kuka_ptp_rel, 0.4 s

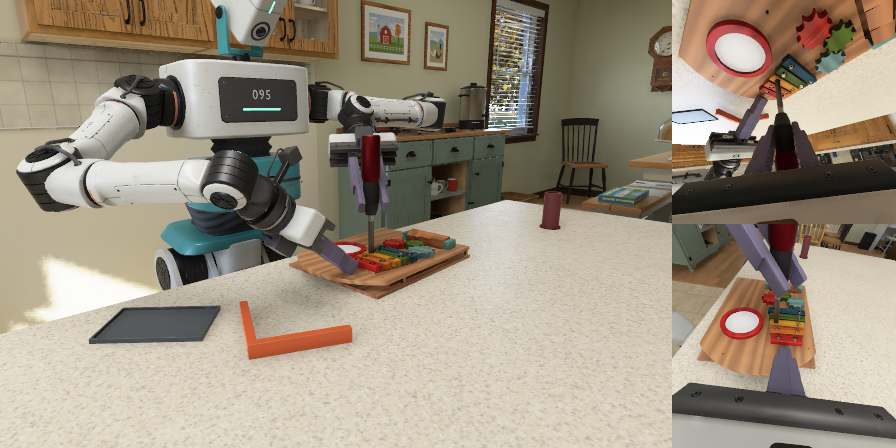R joints 58 42 -61 82 -70 66 -64, 526 -86 40, 2 77 -64, 100 -2 1, 0. L joints 83 35 -89 123 -143 60 -116, 517 -17 135, 66 -48 -58, 59 81 0, 29. Torso joints 253. Base. Camera 1026 -543 283, -73 63 -25, 66 75 -2

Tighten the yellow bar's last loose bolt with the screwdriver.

R: GRIP(4.2)
L: PTP_REL {A1 -0.08, A2 -0.01, A3 -0.05, A4 -0.03, A5 -0.12, A6 -0.04, A7 0.02}
L: GRIP(0.0)
